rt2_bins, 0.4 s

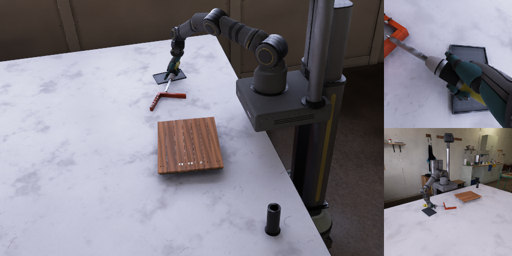R 385 -375 772, -34 48 -81, 78 -35 -52, 0, tips 57 80 65, 18 26 65, 4 24 53. Base. Camera 575 1418 1802, -10 -80 -59, -98 18 -6

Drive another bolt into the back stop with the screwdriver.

0 129 128 127 125 120 130 255 128 128 128 128 128 128 128 128 128 128 128 128
